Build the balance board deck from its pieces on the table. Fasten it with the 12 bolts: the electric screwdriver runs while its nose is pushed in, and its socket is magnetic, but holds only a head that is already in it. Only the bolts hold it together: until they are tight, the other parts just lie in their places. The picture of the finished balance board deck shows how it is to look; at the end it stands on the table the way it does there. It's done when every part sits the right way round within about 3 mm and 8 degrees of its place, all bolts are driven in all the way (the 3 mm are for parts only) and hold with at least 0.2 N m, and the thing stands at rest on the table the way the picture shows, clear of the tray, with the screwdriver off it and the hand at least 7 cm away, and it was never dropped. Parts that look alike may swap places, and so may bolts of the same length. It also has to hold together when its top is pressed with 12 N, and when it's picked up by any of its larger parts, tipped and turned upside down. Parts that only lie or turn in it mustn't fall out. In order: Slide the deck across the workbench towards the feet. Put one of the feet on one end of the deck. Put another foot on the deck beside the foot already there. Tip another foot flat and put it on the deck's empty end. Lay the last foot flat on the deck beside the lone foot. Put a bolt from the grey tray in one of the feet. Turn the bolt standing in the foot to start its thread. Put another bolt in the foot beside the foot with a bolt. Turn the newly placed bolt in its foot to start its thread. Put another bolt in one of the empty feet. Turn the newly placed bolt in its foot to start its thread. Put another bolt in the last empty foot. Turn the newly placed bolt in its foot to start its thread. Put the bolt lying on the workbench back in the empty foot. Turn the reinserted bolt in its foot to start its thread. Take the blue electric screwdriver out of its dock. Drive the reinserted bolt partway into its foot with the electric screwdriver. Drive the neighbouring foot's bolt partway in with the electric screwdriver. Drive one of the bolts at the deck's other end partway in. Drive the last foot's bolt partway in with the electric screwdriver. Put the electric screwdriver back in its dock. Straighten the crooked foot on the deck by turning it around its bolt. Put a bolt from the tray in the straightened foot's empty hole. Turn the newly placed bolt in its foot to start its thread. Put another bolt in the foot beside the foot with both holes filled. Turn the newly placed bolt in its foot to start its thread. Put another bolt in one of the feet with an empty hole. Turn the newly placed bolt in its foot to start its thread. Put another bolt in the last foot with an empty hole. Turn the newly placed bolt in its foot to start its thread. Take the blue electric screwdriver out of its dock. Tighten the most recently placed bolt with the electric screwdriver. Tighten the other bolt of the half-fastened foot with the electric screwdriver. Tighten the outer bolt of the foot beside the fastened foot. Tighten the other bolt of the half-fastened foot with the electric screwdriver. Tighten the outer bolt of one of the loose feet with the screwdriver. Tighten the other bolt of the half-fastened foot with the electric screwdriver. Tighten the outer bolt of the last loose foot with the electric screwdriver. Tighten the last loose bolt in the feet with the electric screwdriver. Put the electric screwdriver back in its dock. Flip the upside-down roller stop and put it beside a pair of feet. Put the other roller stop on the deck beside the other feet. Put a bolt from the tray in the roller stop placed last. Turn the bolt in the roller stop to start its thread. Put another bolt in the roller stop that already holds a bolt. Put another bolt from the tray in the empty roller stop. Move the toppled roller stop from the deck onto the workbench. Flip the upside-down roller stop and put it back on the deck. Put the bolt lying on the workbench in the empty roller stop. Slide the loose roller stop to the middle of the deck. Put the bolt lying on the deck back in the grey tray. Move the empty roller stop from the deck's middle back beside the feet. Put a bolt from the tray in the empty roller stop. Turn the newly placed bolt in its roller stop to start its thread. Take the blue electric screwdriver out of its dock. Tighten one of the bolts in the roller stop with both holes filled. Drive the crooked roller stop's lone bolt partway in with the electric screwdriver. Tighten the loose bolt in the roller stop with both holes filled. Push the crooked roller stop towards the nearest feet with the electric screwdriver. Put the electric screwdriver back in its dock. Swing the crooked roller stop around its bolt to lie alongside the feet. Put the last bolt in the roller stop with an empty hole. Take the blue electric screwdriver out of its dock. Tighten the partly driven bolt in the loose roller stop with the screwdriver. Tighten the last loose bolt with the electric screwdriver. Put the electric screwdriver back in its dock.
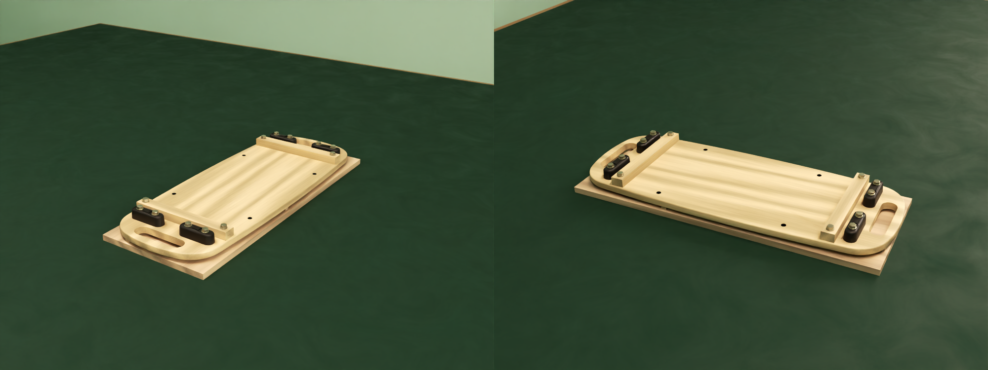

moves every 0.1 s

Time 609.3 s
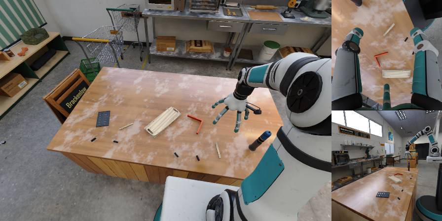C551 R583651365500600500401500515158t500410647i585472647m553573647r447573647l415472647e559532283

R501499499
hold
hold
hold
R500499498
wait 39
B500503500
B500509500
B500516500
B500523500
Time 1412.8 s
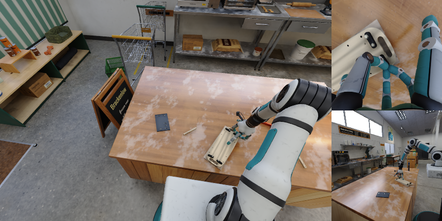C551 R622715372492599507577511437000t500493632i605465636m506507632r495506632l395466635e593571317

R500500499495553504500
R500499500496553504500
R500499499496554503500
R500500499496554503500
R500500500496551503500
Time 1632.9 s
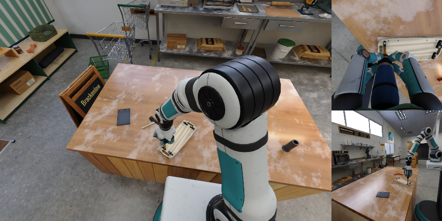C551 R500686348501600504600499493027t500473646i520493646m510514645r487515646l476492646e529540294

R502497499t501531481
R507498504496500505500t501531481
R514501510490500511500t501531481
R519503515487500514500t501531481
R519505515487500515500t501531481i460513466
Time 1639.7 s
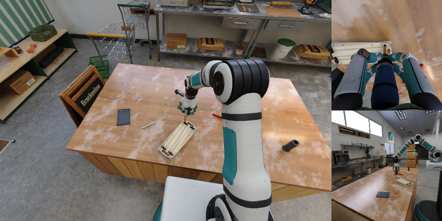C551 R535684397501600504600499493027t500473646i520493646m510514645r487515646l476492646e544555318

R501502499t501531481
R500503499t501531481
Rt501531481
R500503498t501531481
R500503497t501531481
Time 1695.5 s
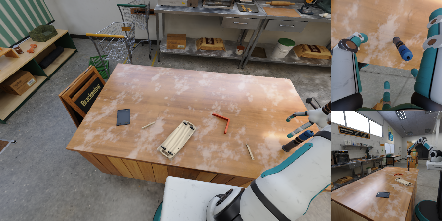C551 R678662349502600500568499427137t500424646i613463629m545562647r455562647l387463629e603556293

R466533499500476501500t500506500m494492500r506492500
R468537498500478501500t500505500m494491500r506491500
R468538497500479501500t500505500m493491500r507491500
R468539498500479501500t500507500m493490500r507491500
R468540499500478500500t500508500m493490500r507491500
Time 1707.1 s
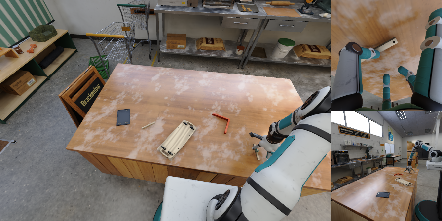C551 R655716344520598500598480502059t500462640i612463629m522530639r478530640l388463629e603568307

R499492498t500507493m496495493r504495493
R496485499t500510494m494492494r506493494
R491478502500500502500t500509496m494491496r507492496
R484481504500500507500m494492499r506492499
R479492505500500514500t500504499m497495499r503495499
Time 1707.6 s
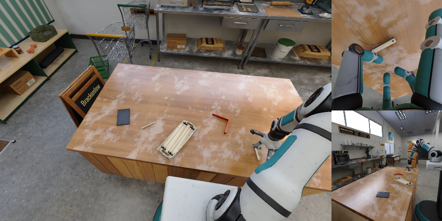C551 R651709345516599500599484502036t500474633i612463629m515521633r485521633l388463629e600563304

R479503505500499516500t500503500m498497500r502497500
R485512505500499511500t500503500
R491515502500500505500t500499499i499500501m497496498r503496498l501500501
R495512501t500503496i496501503m495494496r505493496l506502505
R497506500t500501500i500500499m500501500r500500501l499500500
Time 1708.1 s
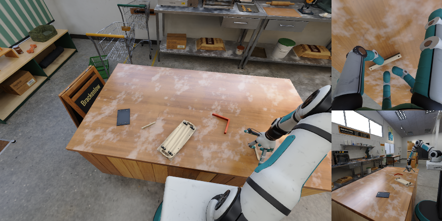C551 R644713347500600500600500502027t500476632i612463630m512517632r488517632l388463630e602567306

Ri501500499r498502501
Rm503503502
Rr499502501
hold
hold
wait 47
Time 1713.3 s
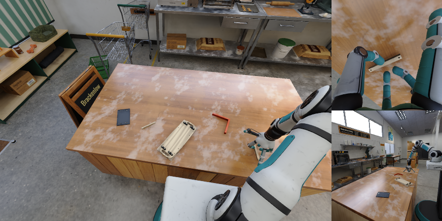C551 R643715347500600500600500502028t500478632i613463629m513517632r487518633l387463629e603567307

R501502496500503500500
R505509491500508500500
R507513489500510500500
R505513491501508500500
R502510496501504500500
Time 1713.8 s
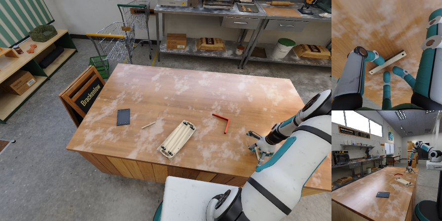C551 R646720344500600500599500490028t500478632i613463629m513517632r487518633l387463629e605571306

R499509498
R499507499
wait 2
Rt500501501m499500501r501498500
Rt500505501m497497501r503496500
Rt500505500
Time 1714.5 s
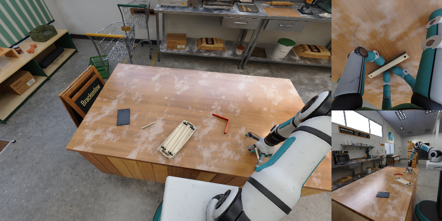C551 R646723344500600500599500490026t500479633i613463629m512517633r488517633l387463629e607573307

Rt500505500m497496500r503495500
Rt500505500m497495500r503495500
Rt500505500m497495500r503495500
Rt500505500m497495500r503495500
Rt500501499m499499499r501499499
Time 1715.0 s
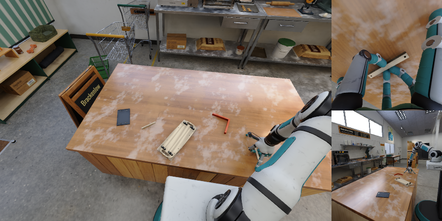C551 R646722344500600500599500490012t500486634i613463629m508511634r492511634l387463629e607573307

Rt500503497i497501503m498498497r502497497l503501503
Rt500504496i494502505m498497496r502497496l506502505
Ri494502505
Rt500505498i494502505r502496497l506502505
Rt500504498i494502505l506502505
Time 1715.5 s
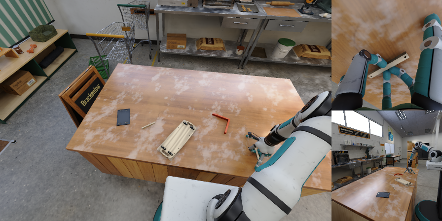C551 R646723344500600500599500490011t500486632i607465634m508511633r492511633l393465634e607573307

Ri494502505m498496498l506502505
Ri494502505r502495497l506502505
Ri494502504l506502504
Rl506502504
Rm499496497l506502504
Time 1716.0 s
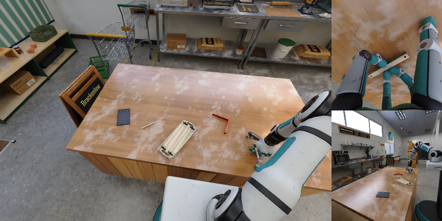C551 R646722344499600500599501490011t500487633i604466637m507511633r492511633l395466636e607573307

Ri494502504l506502504
R500501499i494502504l506502504
hold
Ri494502504
Rl506502504
R498494500
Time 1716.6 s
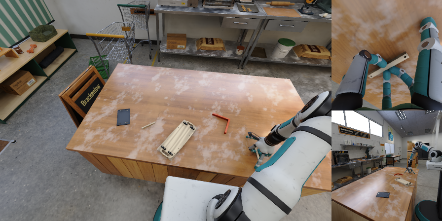C551 R646722344499600500599501490011t500486633i603467638m508511633r492511633l397467637e607573307

R496484501r502495496
R489474503500499499500i493502504l507502504
R481468506500497500500i494502503l507502504
R474473509500488500500i495502503l507502504
R471483510500476500500i495502503l507502503
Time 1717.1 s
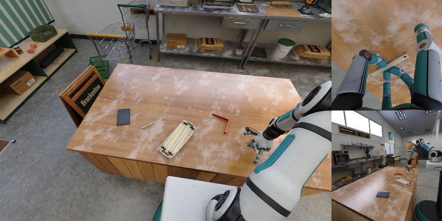C551 R637709347500600500600500503011t500486633i593470643m508511633r492511633l407470643e599563306

R468492511500465500500i495501502
R467497512500459500500i497501501
R467499513500457500500
R466499513499456501500
R466499513500456501500r501495496
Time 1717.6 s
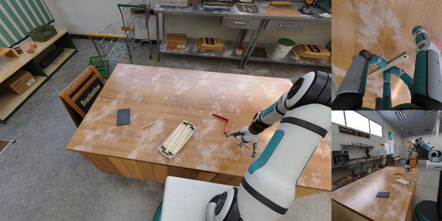C551 R619708354500600500569500572011t500486633i589471645m508511633r492511633l411471645e589559310

R465499512500456500500
R466499512500456500500
R467499514500456501500m500496498
R467499514500456501500
R467500513501456500500
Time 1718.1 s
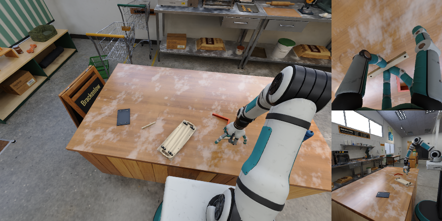C551 R601708362500600499493501600011t500486633i589471645m508511633r492511633l411471645e580558314

R467500512501456500500
R467500513500456501500
R467500513500456501500
R466500513500456500500
R466500513500456500500
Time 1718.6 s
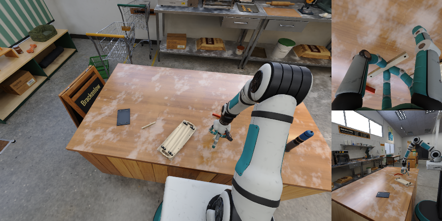C551 R582709369501600500422501562011t500486633i589471645m508511633r492511633l411471645e569558319

R467499513500456500500
R468499512500456501500
R468498512501456501500
R467498512501456501500
R467498512500456500500
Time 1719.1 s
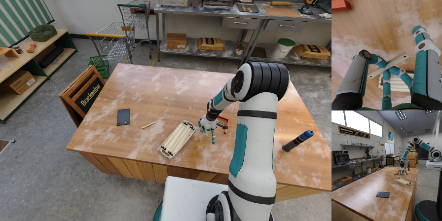C551 R564708376500600500401500484011t500486633i589471645m508511633r492511633l411471645e559559322

R467499512500456500500
R467499512500457501500
R468501512500463501500
R469504514501471500500
R471507512501482500500
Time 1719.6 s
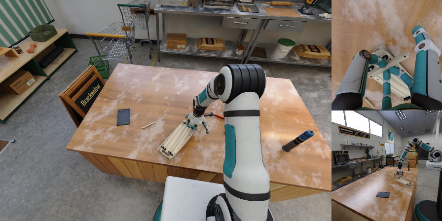C551 R546710383501600500433501426011t500486633i589471645m508511633r492511633l411471645e549562325

R474508510500493501500
R481507507500498501500
R488505505
R493502502
Rm500496498r500494497
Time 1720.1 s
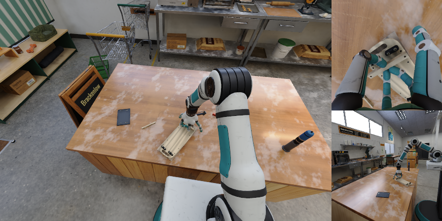C551 R538713387500600500436500423011t500486633i589471645m508511633r492511633l411471645e544567328

hold
hold
hold
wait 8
R501502499m501496498
R500508500500499500500
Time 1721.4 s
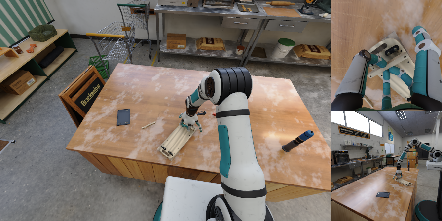C551 R539713387500600500436500423011t500486633i589471645m508511633r492510633l411471645e544567328

R500511500
R500509499500499500500t500505497
R501506498
hold
hold
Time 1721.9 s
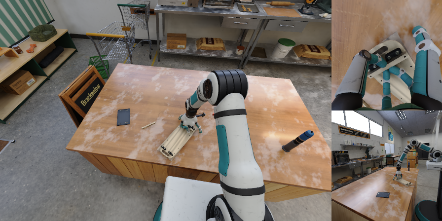C551 R538718387500600500437500422011t500486633i589471645m508511633r492510633l411471645e544570330

hold
hold
hold
hold
R500499499
hold
Rr500495497
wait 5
R500500498
R500501498
R501502499
hold
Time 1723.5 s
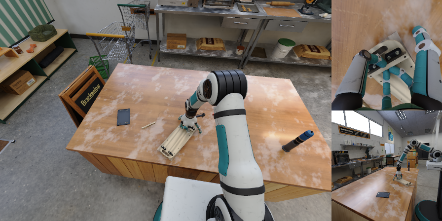C551 R538718387500600500437500422011t500486633i589471645m508511633r492510633l411471645e544571330

R501501499
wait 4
Rt500503498m500498499r500497498
Rt500501500m500499500r500499500
Rt500499500m500501500r500501500
Rm501501500r499501500
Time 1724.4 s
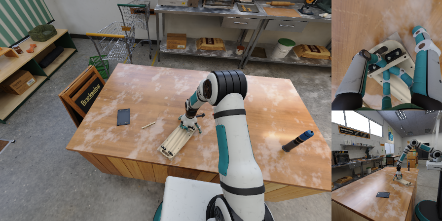C551 R538719387500600500437500423012t500485633i589471645m508511633r492511633l411471645e544571330

Rt500499500r499501500
Rt500499500m502501500r499501500
Rt500496500i503499499m503503500r497504500l497499499
Rt500495500m503504500r496505500
Rt500495500m502503500r497504500
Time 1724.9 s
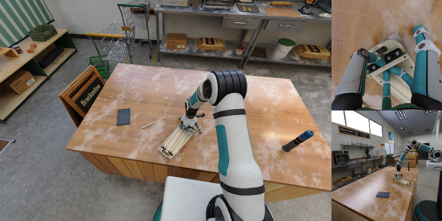C551 R538719386500600500437500422017t500483633i591471644m510513632r490513632l410471644e544571330

Rr499502500
R501497499
R501491499i501500499l498500499
R500486499500501500500t500498500i508497495m502503500r498502500l491497495
R500485500500505500500t500499500i513496492l487496492
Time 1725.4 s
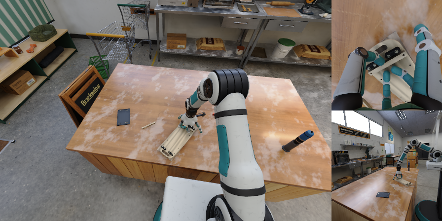C551 R538716386500600500436500423024t500479633i594470643m512515633r488516632l406470643e544569329

R501486501500512500500i515495490l487496492
R502488502500524500500i512496491l488496491
R502490502500534500500i508497493l491497493
R502491502500539500500i505498495l494498494
R502491502500538500500i503499497
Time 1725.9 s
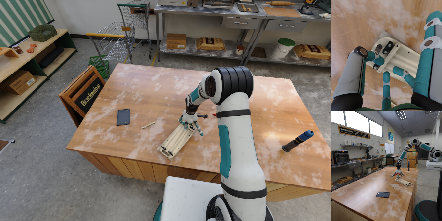C551 R539710388500600500408500461028t500478633i611464631m513518633r487518632l388464630e544566327

R502492502501534500500
R502494501500529500500l496499496
R502495500500520500500l496499496
R501496500500511500500l496499496
R501498499500505500500l496499496
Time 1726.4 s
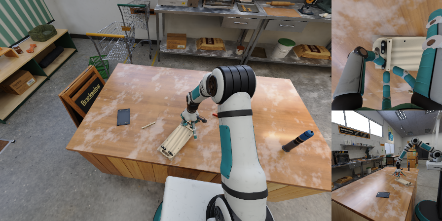C551 R539707389500600500400500506028t500478633i612464630m513518633r487518632l391465632e544564326

Rl496498496
Rl496498496
hold
Rl497499497
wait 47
B500502500
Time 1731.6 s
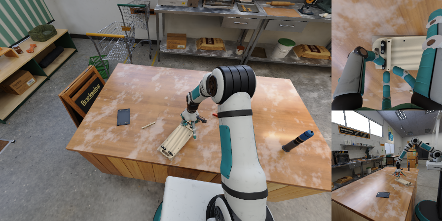C551 R539707389501600500400501507028t500478633i612464630m513518633r487518632l389464631e545564326

B500508500
B500518500
B500528500
B500537500
B501545500
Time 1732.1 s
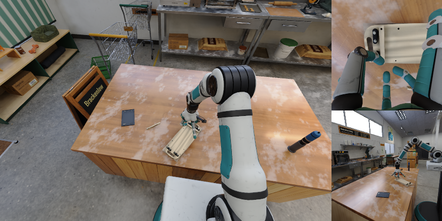C551 R539707389500600500400500507028t500478633i612464630m513518633r487518632l389464631e544564326

B501552500
B500557500
B500561500
B500563500
B501564500
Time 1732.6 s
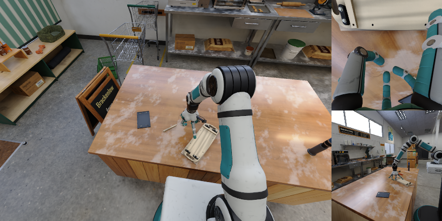C551 R539707389500600500400500507028t500478633i612464630m513518633r487518632l389464631e544564326

B501564499
B500561499
B500557500
B500552500
B500545500
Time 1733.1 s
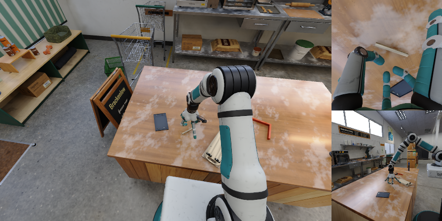C551 R540707389501600500400501507028t500478633i612464630m513518633r487518632l389464631e545564326

B500537500
B500528500
B500518500
B500508500
hold
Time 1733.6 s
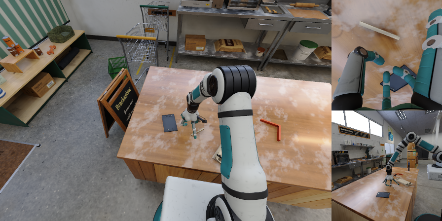C551 R540707388501600500400501507028t500478633i612464630m513518633r487518632l389464631e546564326

hold
hold
hold
hold
hold
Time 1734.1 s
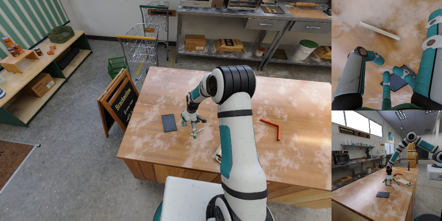C551 R539707389501600500400501507028t500478633i612464630m513518633r487518632l389464631e544564326

hold
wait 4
R504499496500508500500
R511500490500525500500
R517500485501538500500
R519500484501542500500
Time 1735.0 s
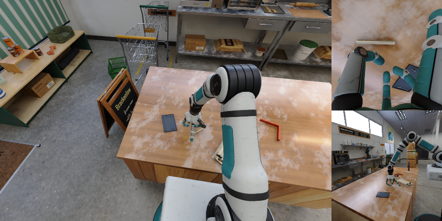C551 R544708384501600501411500546028t500478633i612464630m513518633r487518632l389464631e547563325

R519501485500542500500
R519502485500541501500
R517506485500533501500
R514511487500519500500
R511514491500508500500
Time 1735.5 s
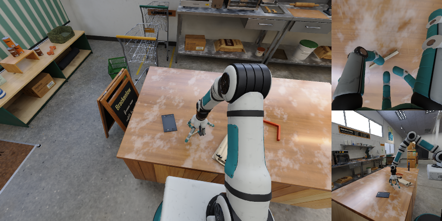C551 R553712378500600500450500586028t500478633i612464630m513518633r487518632l389464631e552561324

R508511494
R505506496500501500500
hold
hold
R501499499
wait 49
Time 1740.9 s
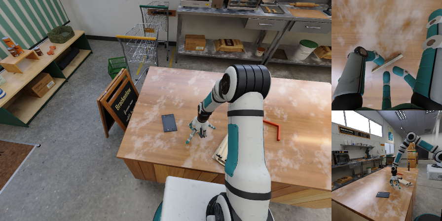C551 R554714376500600500451500587028t500478633i612464630m513518633r487518632l389464631e553563325

R502502501
R504509507
R505513508
R504512505
R502509501
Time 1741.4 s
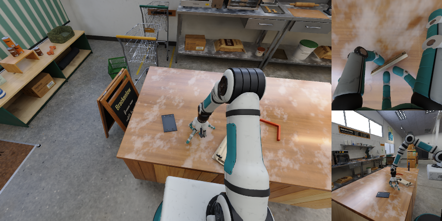C551 R556719379500600500451500587028t500478633i612464630m513518633r487518632l389464631e554568328

R501508500
R500507499
hold
R501499499
R503498496
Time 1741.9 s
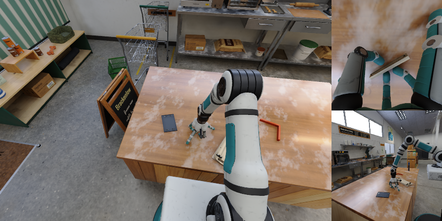C551 R556722379500600500451500587028t500478633i612464630m513518633r487518632l389464631e554570330

R504498495
R504498494
R503497494
R502496495
R502496496
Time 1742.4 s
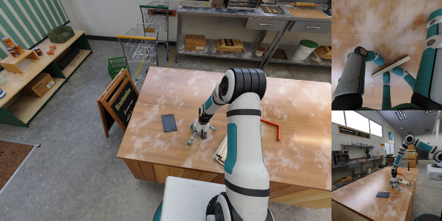C551 R557721377500600500451500587028t500478633i612464630m513518633r487518632l389464631e555568329

R503497495
R503497494
R503496494
R503497496
hold
